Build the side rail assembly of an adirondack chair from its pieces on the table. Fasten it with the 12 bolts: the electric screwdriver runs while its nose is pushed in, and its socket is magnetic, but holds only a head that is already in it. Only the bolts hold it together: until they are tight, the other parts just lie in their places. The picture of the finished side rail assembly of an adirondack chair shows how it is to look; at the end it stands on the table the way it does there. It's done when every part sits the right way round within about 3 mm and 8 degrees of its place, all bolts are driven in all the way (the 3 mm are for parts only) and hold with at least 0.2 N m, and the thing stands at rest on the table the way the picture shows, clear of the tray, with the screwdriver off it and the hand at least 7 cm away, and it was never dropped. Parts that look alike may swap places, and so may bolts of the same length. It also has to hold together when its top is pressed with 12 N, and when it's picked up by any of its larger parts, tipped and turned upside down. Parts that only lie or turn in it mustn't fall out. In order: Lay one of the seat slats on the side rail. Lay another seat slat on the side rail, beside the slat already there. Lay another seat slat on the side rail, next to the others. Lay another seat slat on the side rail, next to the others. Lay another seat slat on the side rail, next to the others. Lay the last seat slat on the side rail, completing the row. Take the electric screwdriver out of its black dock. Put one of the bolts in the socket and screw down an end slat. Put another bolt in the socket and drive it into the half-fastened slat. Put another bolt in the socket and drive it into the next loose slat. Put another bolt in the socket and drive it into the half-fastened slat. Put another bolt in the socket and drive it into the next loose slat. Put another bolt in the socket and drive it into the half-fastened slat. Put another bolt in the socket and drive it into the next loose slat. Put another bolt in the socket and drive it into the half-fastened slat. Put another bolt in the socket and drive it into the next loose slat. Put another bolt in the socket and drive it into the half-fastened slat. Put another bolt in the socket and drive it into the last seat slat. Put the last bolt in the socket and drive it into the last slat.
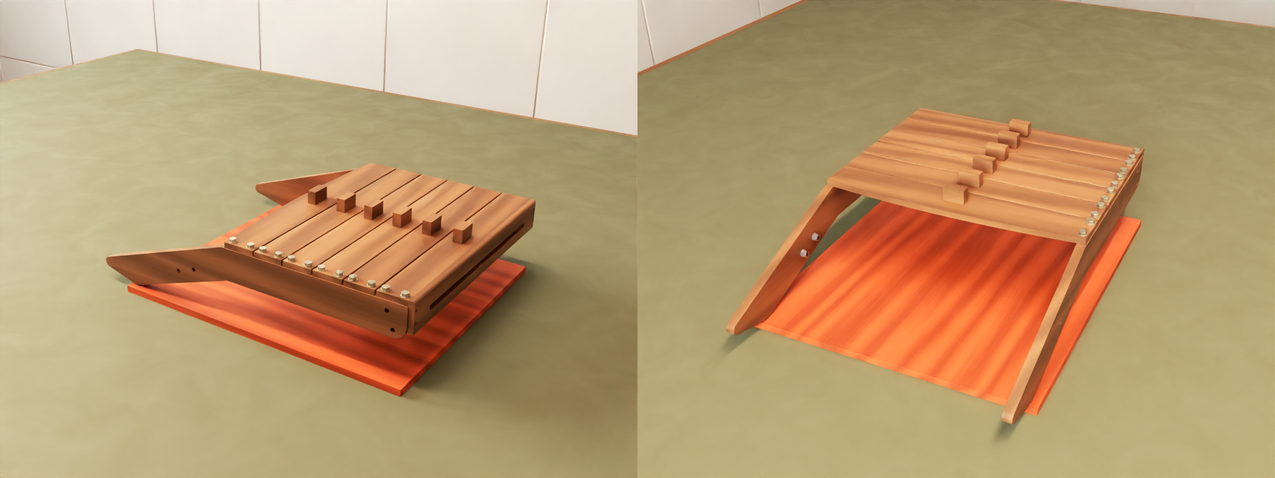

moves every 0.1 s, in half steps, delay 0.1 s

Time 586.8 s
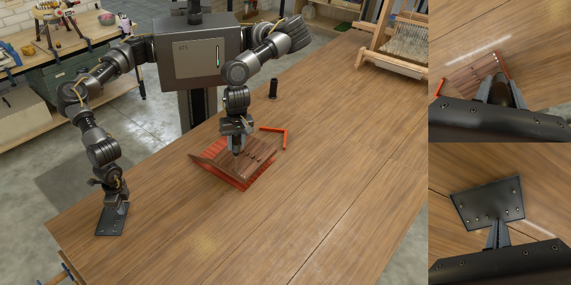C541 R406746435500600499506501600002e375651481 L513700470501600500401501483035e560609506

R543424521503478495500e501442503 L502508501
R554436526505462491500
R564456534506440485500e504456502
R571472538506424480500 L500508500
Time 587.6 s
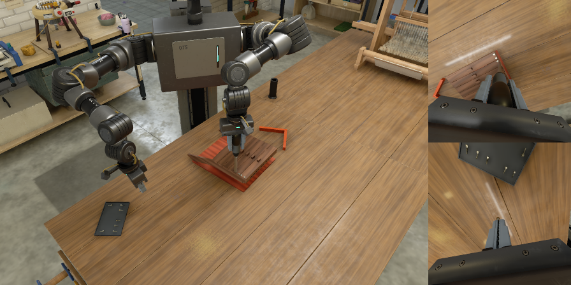C541 R429728448517598508436505577002e376638482 L513701470501600500401501483035e560610506

R579490540491410466500
R577490539489410465500
R578490541486412463500 L500510500
R578490541481412463500
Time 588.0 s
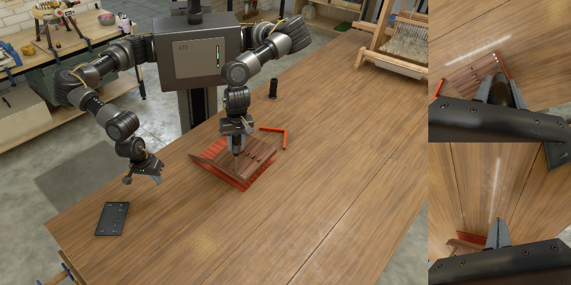C541 R444726456531594516407526527002e377638481 L513701470500600500401500483035e560610506

R578490541476416460500
R579490542475416457500
R577490543473420456500
R578488541470420455500e514508494
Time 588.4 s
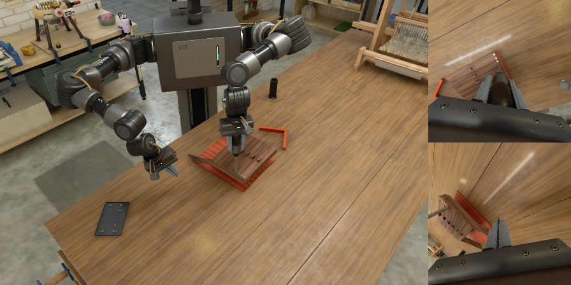C541 R459724464543587523418549470002e379640480 L513701471501600500401501483035e560610506

R578488541466422453500 L500510500
R578488541463424451500
R578488541461426450500
R576486540459430449500
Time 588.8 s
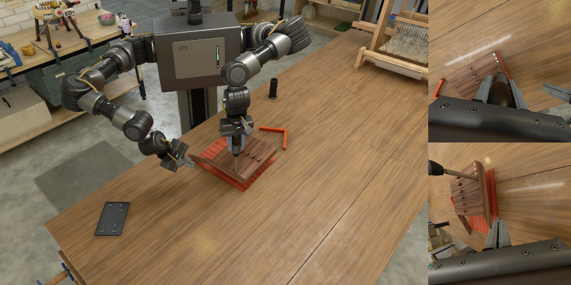C541 R474722472555578530462555426002e382642479 L513701471501600500401501483035e560610506

R578486541457432448500
R576488540456434447500
R574492539454440446500
R572496538455446449500e534522491
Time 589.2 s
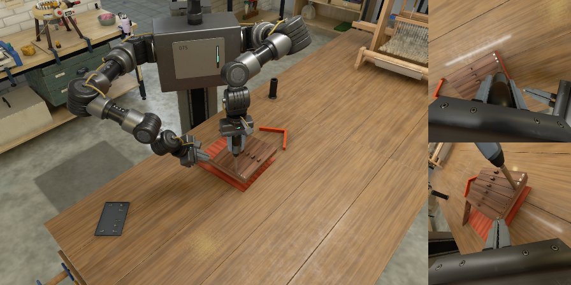C541 R487719479564568536511538408002e387646477 L513701470501600500401501483035e560610506

R569508537462456457500
R561520530471468469500
R548536525484482480500
R535540519492492489500
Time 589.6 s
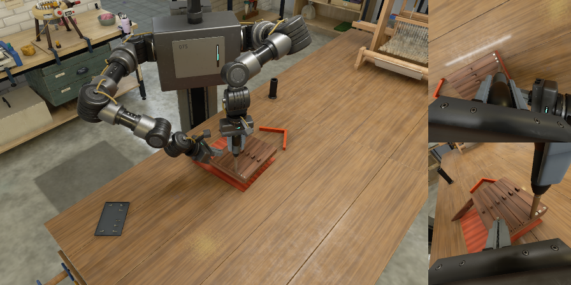C541 R501721487571558541547503412002e395651475 L513701470501600500401501483035e560610505

R519538510497498496500 L500508500
R511534506
R502524501
R500518500
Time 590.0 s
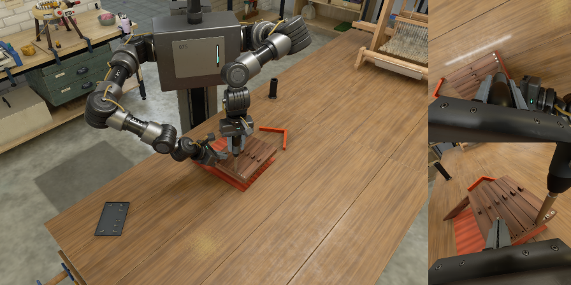C541 R505728489572557541549500413002e399657475 L513701470501600500402501482035e560610505

R500510500 L502504501
R500506500 L502500501
R500504500 L502498501
L500498500
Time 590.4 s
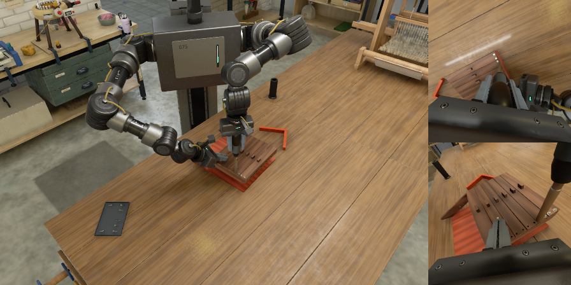C541 R505730489572557541549500413002e400659475 L513701470500600500401500483035e560610506

hold
L500500500
hold
hold
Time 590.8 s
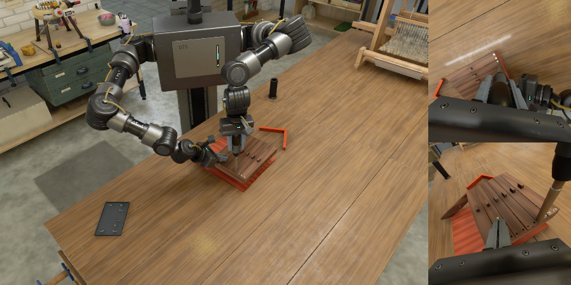C541 R505730489572557541549500413002e400659475 L513701470500600500401500483035e560610506

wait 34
L500498500
L500494500
L500490500
L500486500
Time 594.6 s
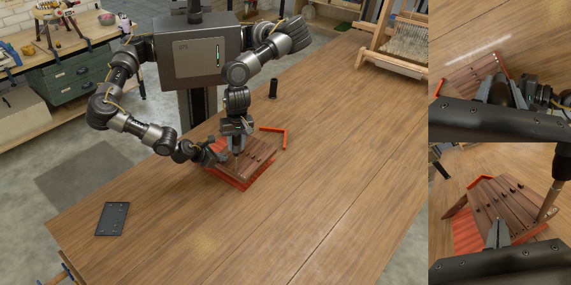C541 R505730489572556541549500413002e400659475 L513701470500600500401500483035e560610506

L500484500
R500500500 L500486500
R501496498 L500490500
R500490496 L500492500
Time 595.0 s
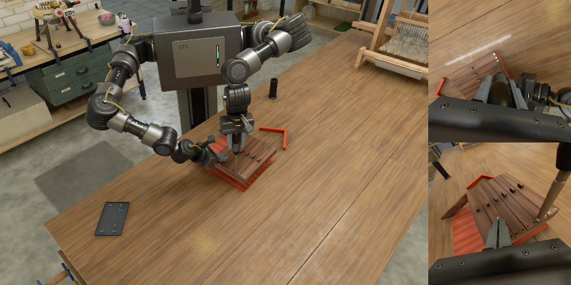C541 R505730489572557541549500413002e400659475 L514698470500600500401500483035e560608506

R496482486 L499486502
R492474477500502496500 L497474501
R487470466503508490500 L489458499
R485468456505512482500 L481444497
